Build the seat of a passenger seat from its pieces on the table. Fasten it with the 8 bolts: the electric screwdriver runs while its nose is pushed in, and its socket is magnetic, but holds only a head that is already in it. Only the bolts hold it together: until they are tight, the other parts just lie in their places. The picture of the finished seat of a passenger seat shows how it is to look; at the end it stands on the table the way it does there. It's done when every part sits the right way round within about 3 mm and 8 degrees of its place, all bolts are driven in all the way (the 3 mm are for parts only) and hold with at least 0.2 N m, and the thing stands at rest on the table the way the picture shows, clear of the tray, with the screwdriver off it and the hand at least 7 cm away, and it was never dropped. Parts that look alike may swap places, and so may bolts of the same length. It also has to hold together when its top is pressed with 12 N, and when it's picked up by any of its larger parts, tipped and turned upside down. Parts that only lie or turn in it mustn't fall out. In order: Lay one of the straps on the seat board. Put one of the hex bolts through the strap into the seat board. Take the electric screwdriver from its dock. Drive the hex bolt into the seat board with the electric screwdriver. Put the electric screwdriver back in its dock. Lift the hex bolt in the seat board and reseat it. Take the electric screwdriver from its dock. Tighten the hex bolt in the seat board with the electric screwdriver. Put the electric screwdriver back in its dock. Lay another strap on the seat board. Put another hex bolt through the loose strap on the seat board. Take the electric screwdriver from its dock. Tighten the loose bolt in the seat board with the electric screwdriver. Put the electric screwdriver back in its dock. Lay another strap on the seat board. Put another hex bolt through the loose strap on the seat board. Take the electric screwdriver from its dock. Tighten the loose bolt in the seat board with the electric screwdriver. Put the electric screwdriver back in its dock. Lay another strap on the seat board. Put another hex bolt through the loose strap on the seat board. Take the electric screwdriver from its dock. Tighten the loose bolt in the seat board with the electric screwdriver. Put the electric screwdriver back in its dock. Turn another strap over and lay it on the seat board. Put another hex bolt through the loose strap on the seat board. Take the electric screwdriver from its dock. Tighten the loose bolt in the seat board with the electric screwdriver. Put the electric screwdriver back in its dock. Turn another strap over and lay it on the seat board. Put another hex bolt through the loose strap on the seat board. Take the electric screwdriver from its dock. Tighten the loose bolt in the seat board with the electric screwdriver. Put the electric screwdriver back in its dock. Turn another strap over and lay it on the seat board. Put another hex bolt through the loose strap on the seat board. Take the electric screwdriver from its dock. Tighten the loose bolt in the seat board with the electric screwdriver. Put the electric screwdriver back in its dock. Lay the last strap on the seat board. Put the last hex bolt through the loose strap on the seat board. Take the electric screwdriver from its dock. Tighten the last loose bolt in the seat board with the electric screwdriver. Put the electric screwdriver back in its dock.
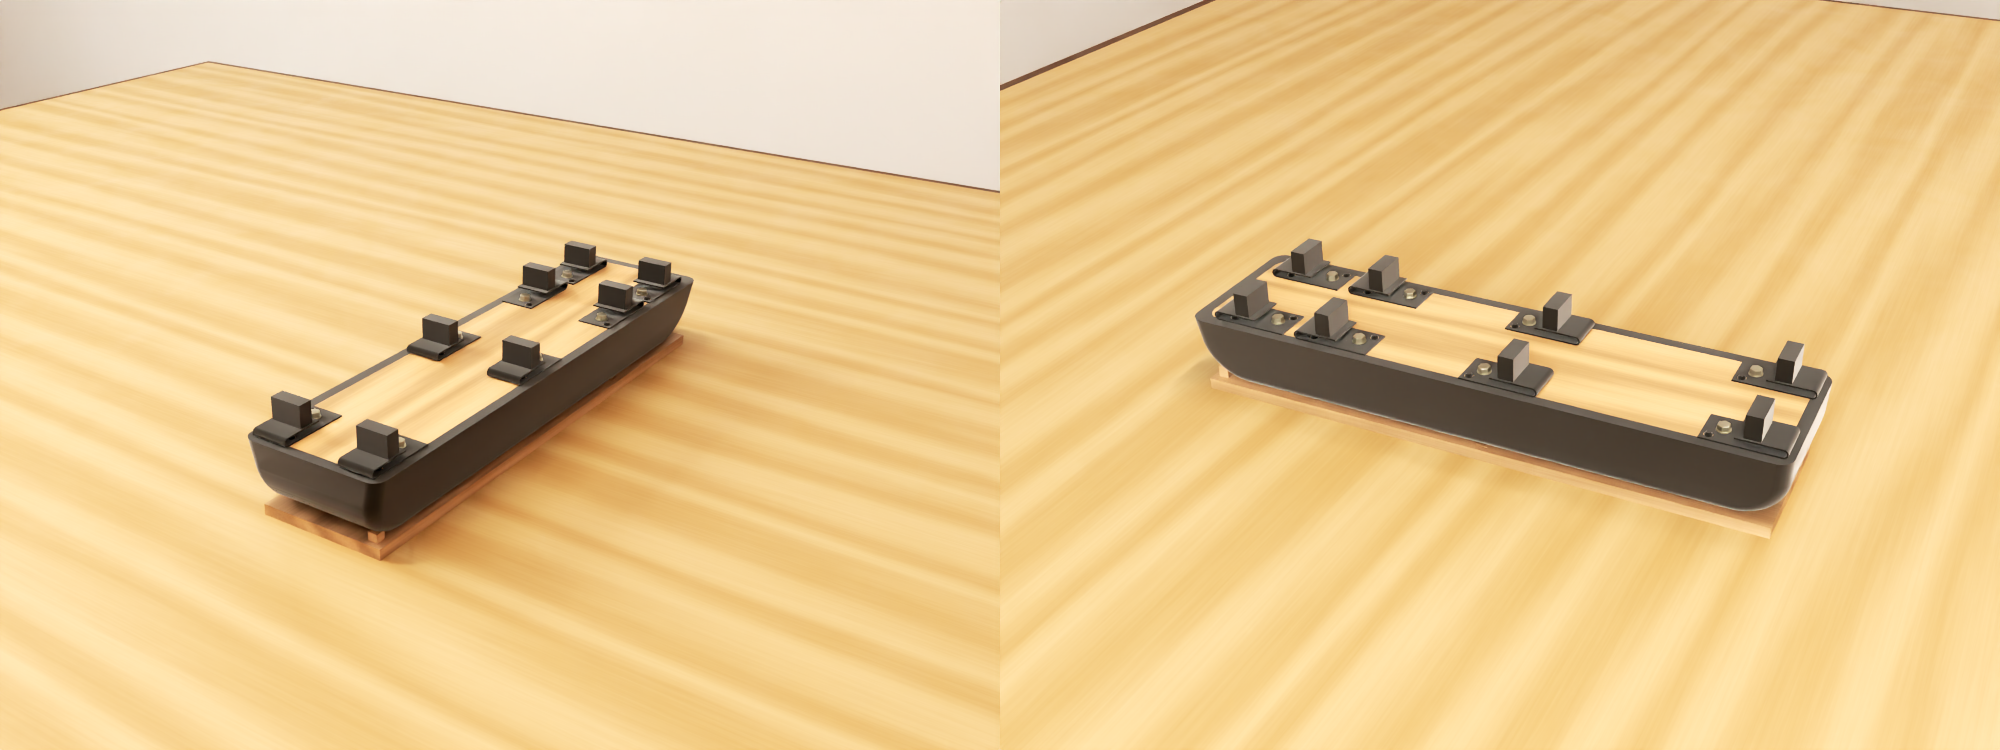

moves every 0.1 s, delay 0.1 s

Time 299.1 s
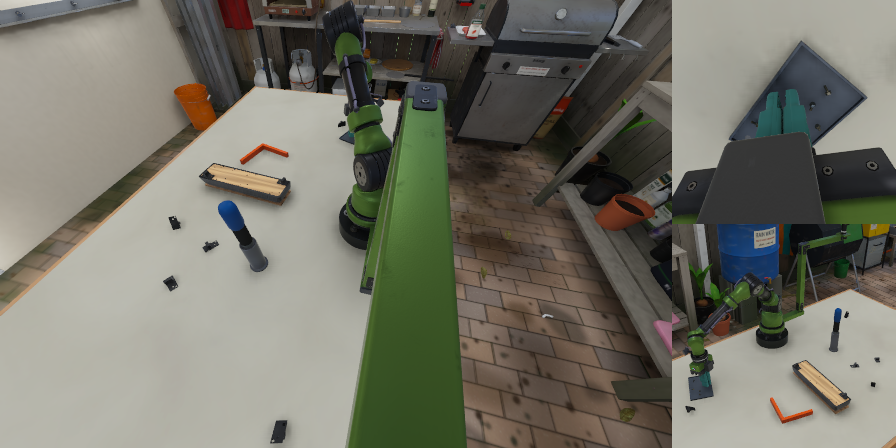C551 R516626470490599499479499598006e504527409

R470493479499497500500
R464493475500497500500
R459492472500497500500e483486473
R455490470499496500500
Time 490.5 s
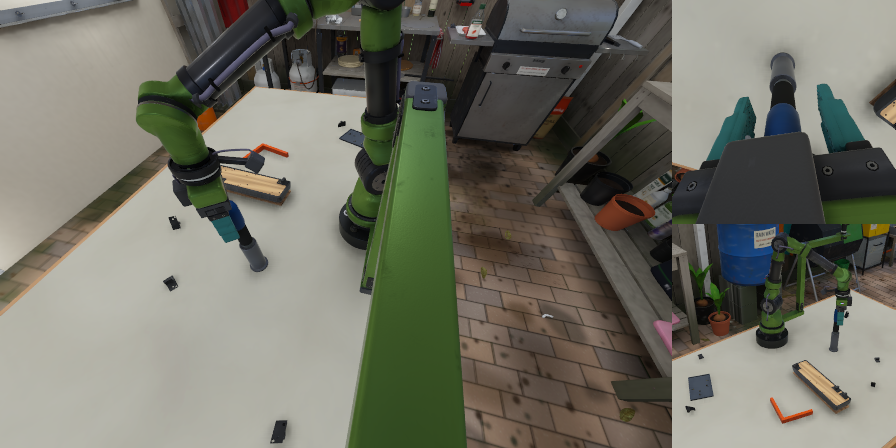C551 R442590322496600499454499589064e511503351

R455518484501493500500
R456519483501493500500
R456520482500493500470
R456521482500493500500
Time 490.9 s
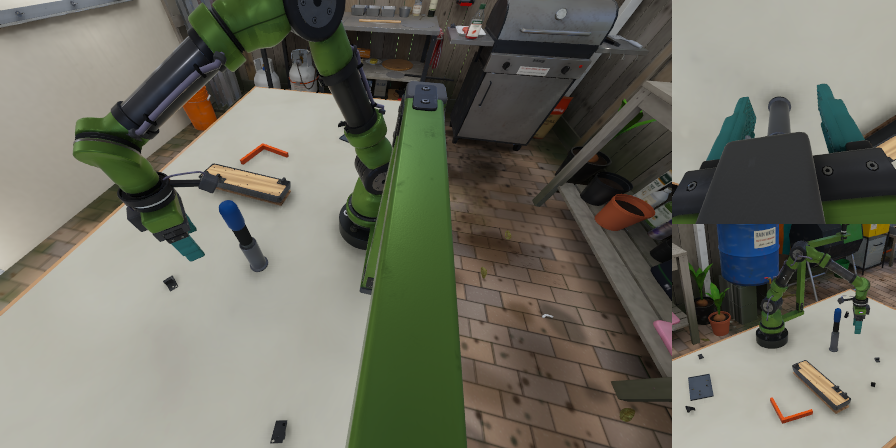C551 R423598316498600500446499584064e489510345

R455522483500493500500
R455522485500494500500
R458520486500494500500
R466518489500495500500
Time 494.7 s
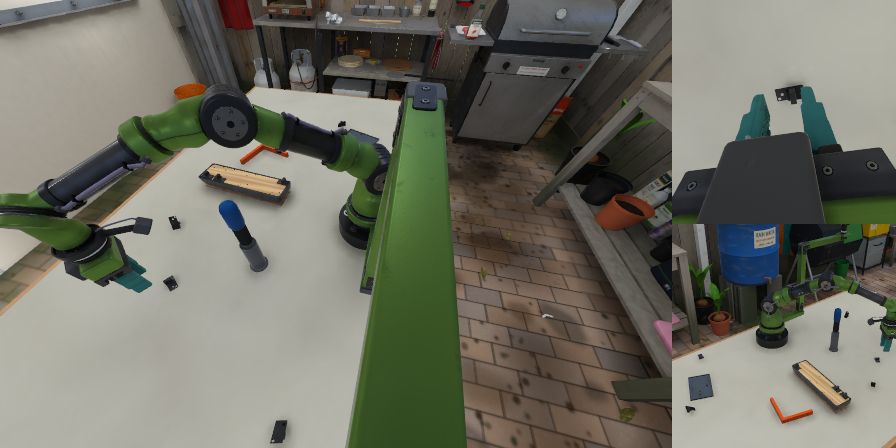C551 R391617305500600500433500574034e460539335

R504513507
R504517509501499500500
R503518507
R503517505500500499500
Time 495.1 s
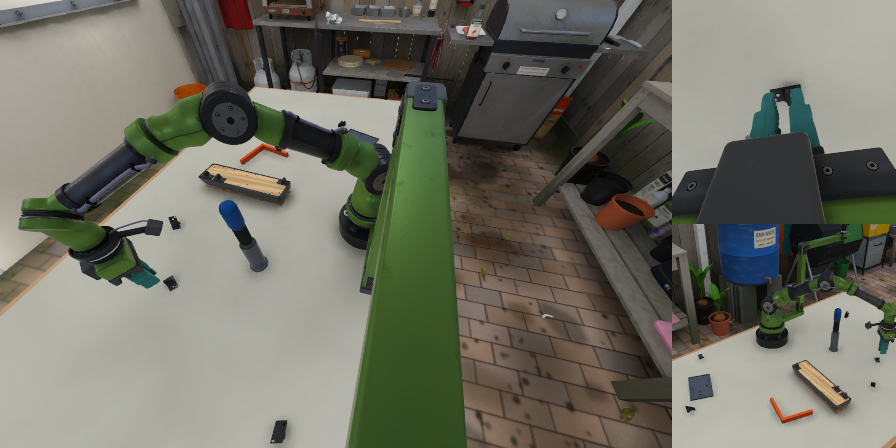C551 R393623308500600501432499574015e460539337

R502515503
R501513502
R500510501
R499507500
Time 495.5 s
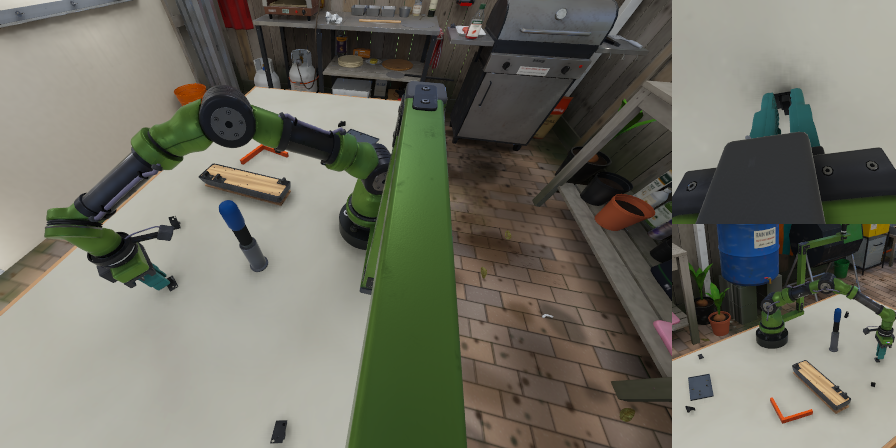C551 R394629309501600501432500574015e459540337

R499504499
hold
hold
hold
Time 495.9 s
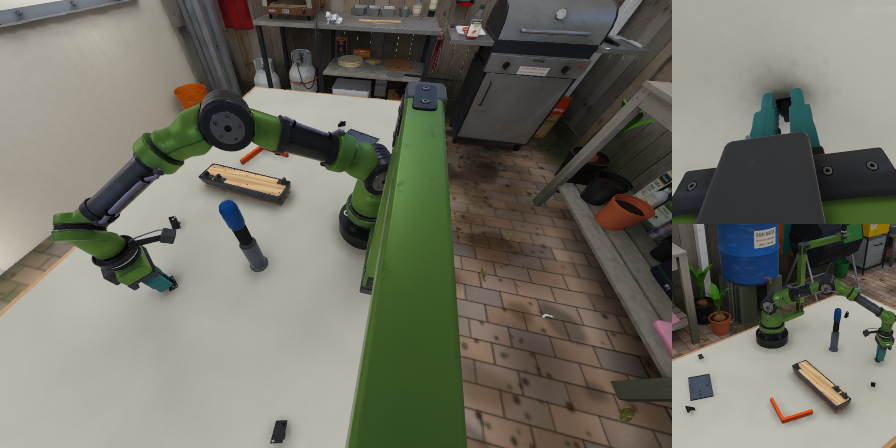C551 R393631309501600501432500574015e458541337

hold
hold
hold
hold
R500500500500500500485
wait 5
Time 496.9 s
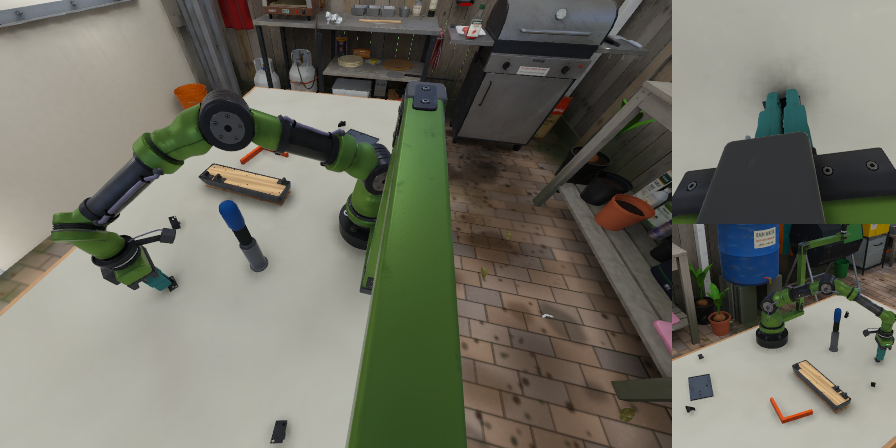C551 R393630309500600501432500574007e458541337

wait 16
R500498500
R500493500
R500488503
R500486509500499500500
R500487516500498500500
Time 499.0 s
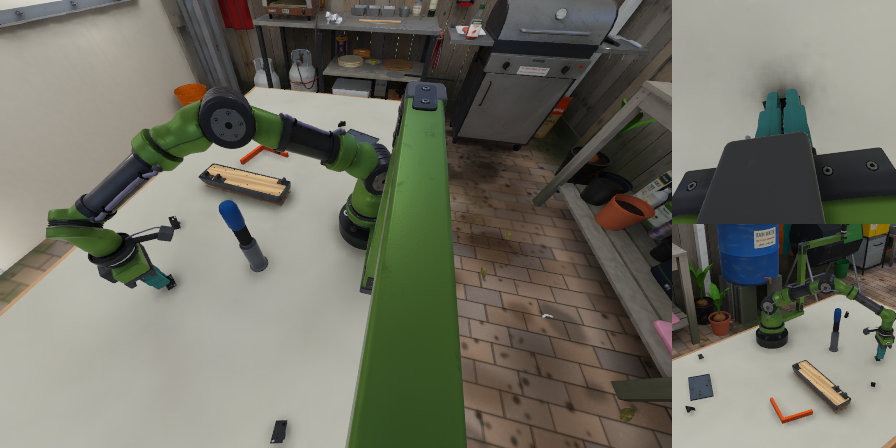C551 R393627310500600501432500574007e460539338

R501488520500497500500
R501489525500496500500
R500489532501495500500
R499489541501495500500
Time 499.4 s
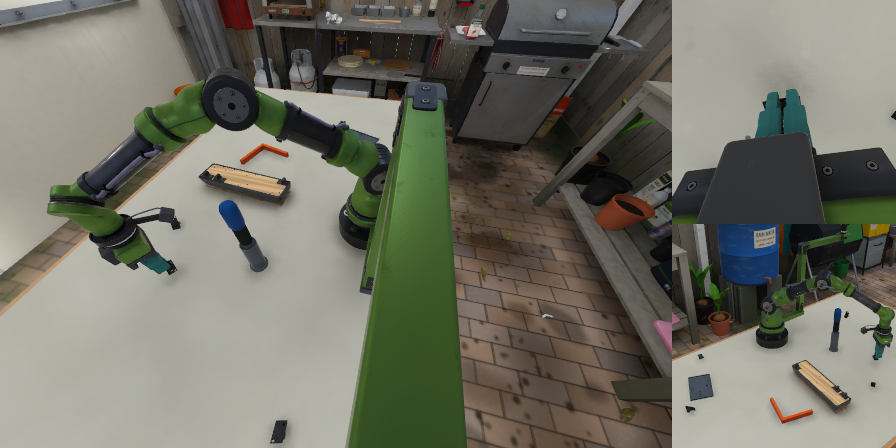C551 R394622318500600501429500571007e461535342

R499489549500494500500
R499488553500493500500
R500490553501493500500
R500491552501493499500
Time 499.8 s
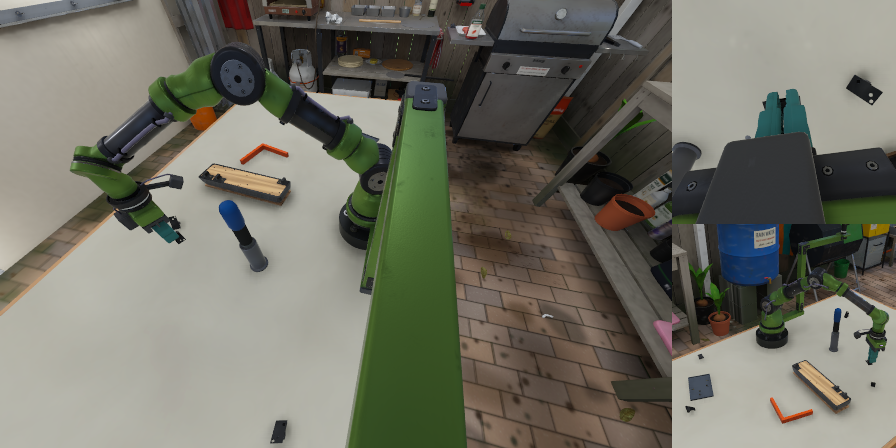C551 R394617338500600501423499564007e464530353

R501491552500492499500
R501492552500493500500
R500495551500493500500
R500496552501493500500
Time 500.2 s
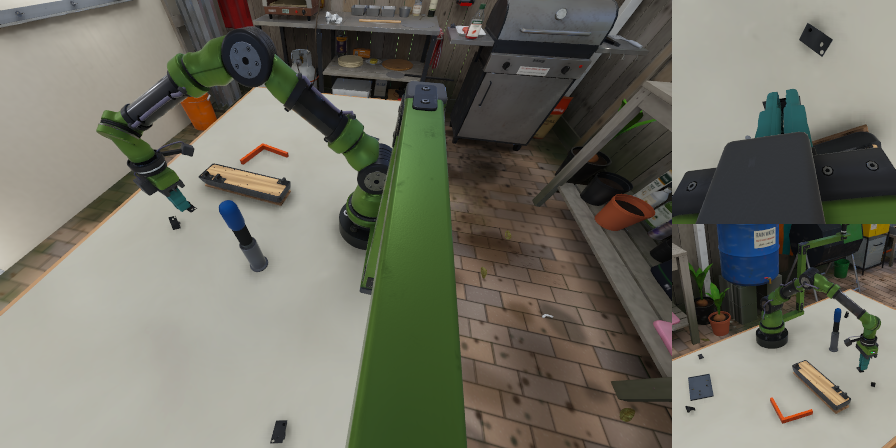C551 R394614361500600501416499555007e466528363

R501498553501493500500
R501498553500493500500
R502498553500493500500
R502499551501493500500
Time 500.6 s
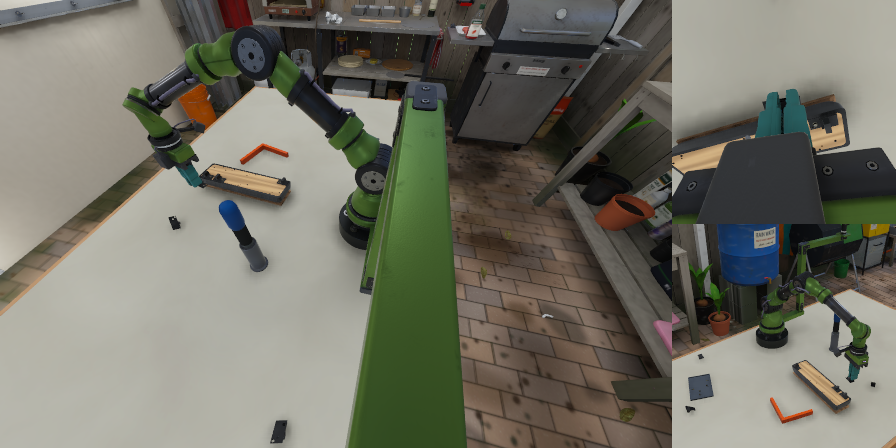C551 R395612387500600501410500544007e467530376

R500501548501493500500
R498502542500494500500
R498503533500496500500
R499504523501497500500
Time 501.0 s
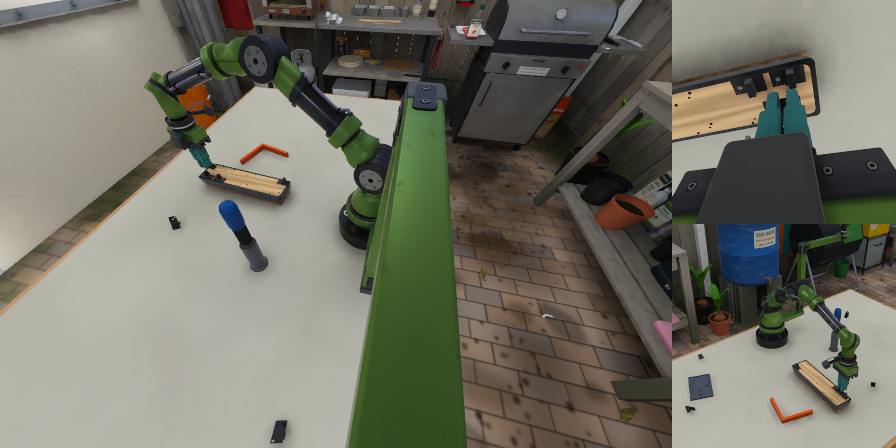C551 R395612405500600502407500536007e467534382

R500505513
R500505505
hold
hold
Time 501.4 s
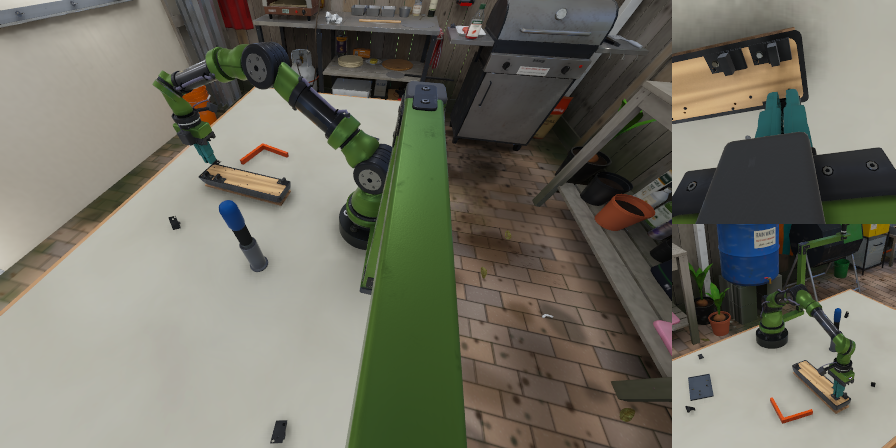C551 R395614412500600503406499534007e466538385

hold
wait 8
R500501500
R501504500499499500500
R502508500
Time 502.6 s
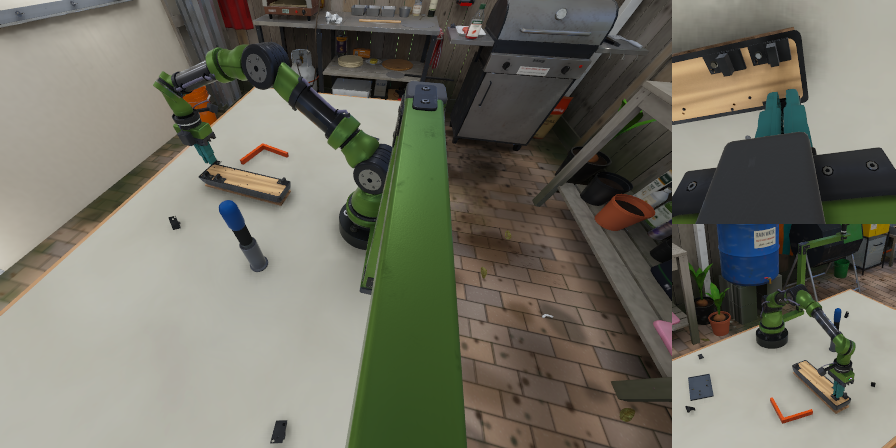C551 R395615412500600503406499534007e466538385

R501510500
R500509500
R500507500
R500505500
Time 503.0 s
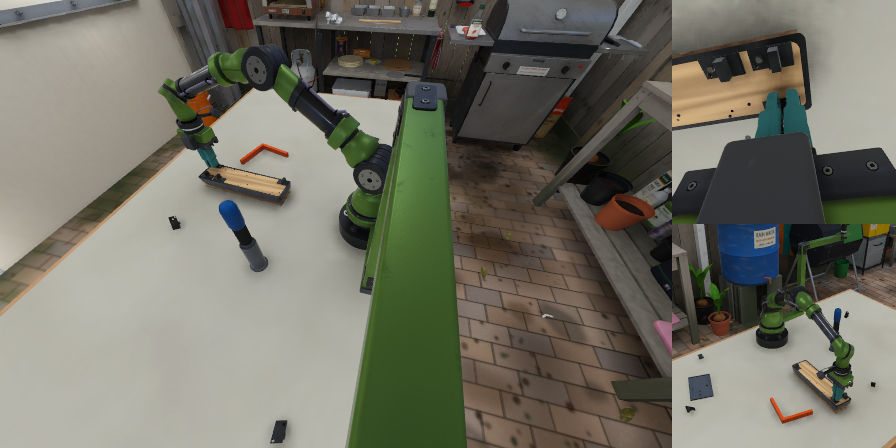C551 R395619412500600502406500533007e465539386

R500503500
R500503500
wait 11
R500502500500500500504
R500501500
R500500500500500500514
R500500500500499500510
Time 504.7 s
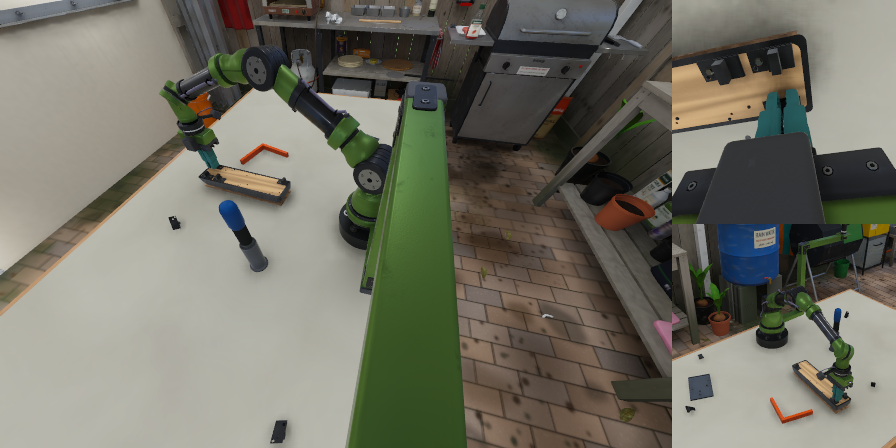C551 R395619411500600502406500533007e465539386

hold
hold
hold
hold
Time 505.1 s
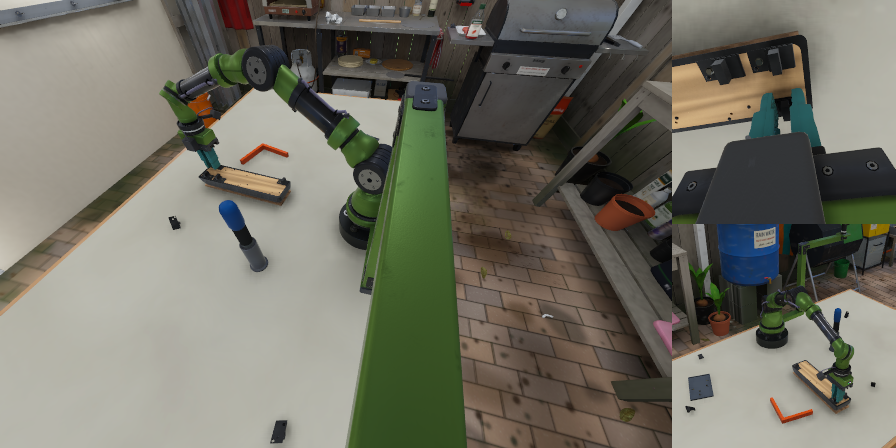C551 R395619411500600502405500532017e465539386

R500499500
R500496500
R501492501500501500500
R506489503500503500500
R513490506500504500500
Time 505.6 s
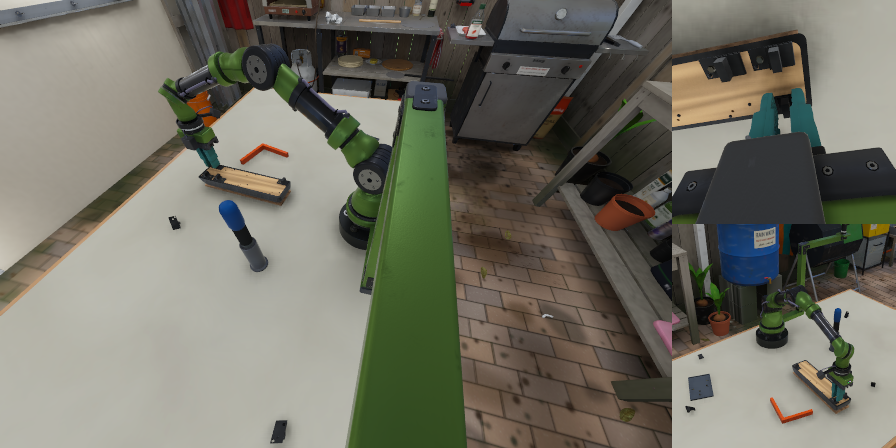C551 R395618412500600502406500533017e466538386

R519492509500505500500
R523494511500506500500
R526495514500507500500
R530495516500508500504
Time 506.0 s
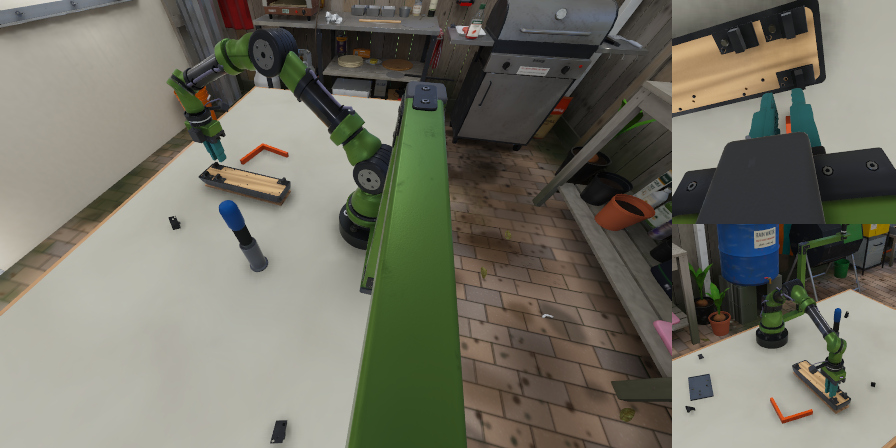C551 R403614415500600502408499540017e471532387

R538496519500511500500
R545498522500512500500
R548498524500513500500
R547497524499513500504
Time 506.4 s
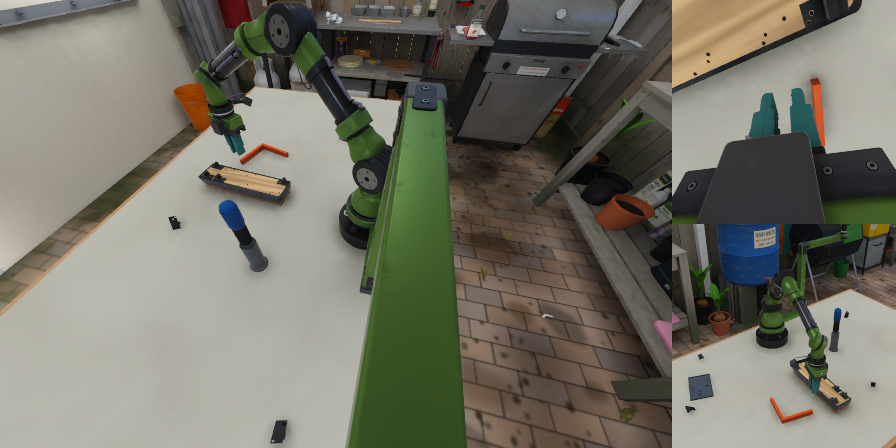C551 R419612423500600502415499553017e482523388

R547497523499513500497
R548498523500513500500
R548500523500513499500
R548502522500513499500
